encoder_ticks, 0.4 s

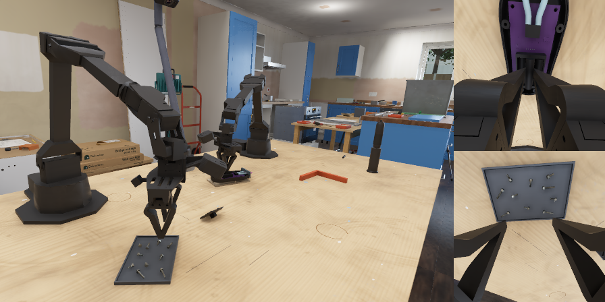R joints 9 12 104 0 65 -37, 447 -412 76, 0 -1 -100, -72 70 -1, 62. L joints 69 29 82 3 66 -43, 226 11 49, -2 -6 -100, 94 -35 0, 10. Camera 836 -689 337, -64 74 -23, 75 66 4
2147,2184,3226,2043,2782,1628,62,2834,2380,2981,2077,2799,1564,10

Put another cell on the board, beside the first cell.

2147,2184,3226,2043,2782,1628,62,2853,2416,2923,2032,2869,1599,6
